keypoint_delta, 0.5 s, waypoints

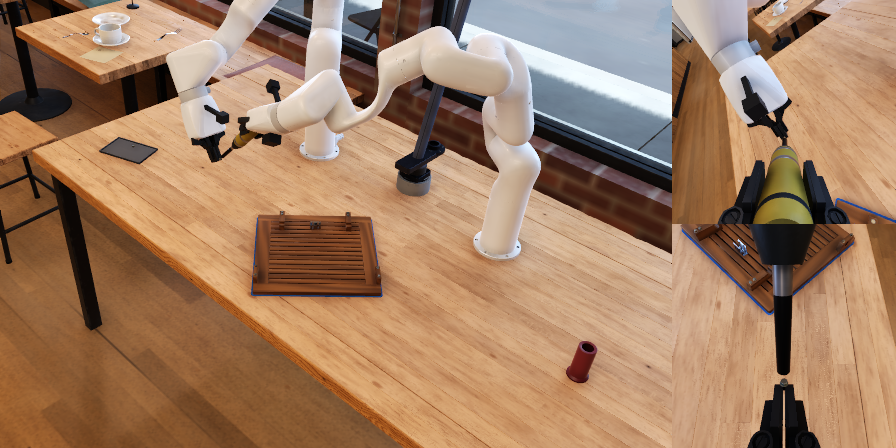R -276 990 1612, 35 85 -40, -67 -7 -73, 2. L -159 860 1518, -55 58 60, 84 41 36, 33. Camera 1137, 3 60 80, 100 -6 0

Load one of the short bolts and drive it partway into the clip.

R537508533445480433446474448 L500498500473487487528514511
